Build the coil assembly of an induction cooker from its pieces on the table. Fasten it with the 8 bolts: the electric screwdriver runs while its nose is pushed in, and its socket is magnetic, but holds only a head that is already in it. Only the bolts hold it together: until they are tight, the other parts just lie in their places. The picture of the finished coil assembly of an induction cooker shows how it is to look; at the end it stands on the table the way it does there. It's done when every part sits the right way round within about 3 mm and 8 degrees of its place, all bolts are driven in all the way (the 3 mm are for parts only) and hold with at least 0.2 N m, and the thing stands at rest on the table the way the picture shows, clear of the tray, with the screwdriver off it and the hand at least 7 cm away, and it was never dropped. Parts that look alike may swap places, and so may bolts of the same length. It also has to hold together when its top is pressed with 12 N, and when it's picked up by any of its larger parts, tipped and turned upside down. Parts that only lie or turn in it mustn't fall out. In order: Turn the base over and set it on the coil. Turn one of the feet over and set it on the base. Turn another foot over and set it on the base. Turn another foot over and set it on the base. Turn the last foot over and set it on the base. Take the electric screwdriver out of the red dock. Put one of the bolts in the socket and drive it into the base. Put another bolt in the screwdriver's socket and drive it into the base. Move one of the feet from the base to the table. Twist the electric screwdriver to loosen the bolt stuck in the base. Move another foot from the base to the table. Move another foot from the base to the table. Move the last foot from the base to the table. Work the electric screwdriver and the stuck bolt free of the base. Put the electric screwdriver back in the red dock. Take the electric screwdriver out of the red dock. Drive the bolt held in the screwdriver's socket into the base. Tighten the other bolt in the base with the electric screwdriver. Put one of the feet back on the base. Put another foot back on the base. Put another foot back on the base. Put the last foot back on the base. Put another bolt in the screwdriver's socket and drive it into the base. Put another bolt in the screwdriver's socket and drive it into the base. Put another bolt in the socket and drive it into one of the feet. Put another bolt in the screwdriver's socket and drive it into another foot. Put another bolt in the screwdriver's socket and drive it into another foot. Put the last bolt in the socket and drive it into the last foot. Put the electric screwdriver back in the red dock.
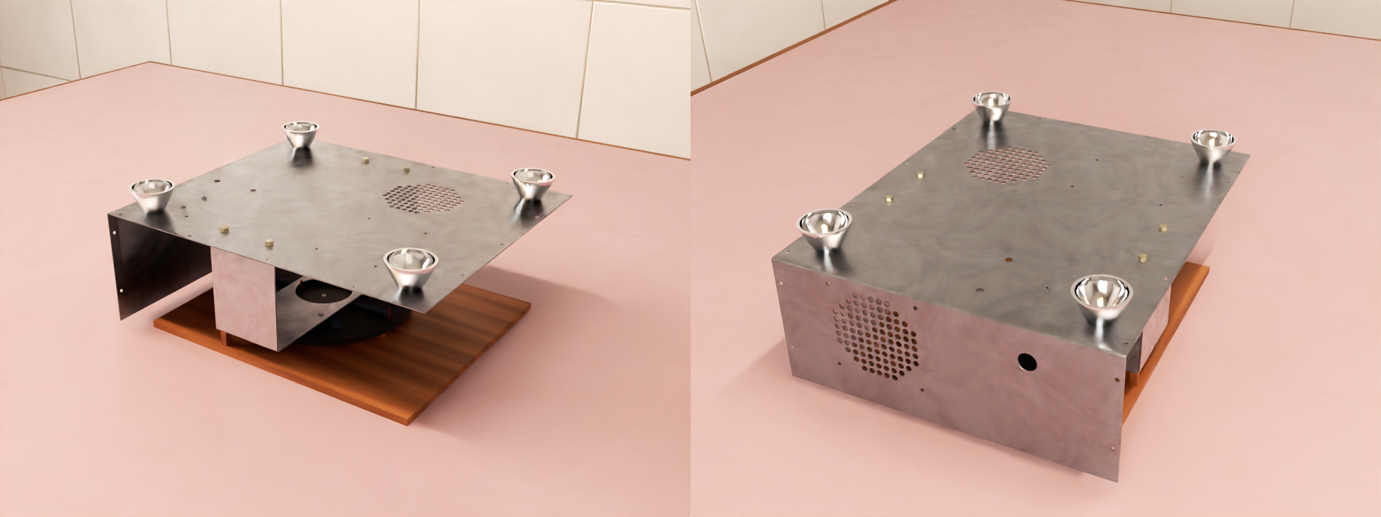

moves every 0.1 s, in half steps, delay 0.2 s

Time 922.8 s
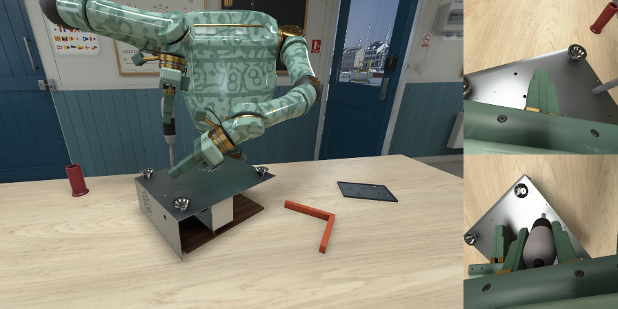C521 R458531392482598490476505597031e398461406 L465559364419557486483500599000e558515425

L500514500
hold
hold
hold
hold
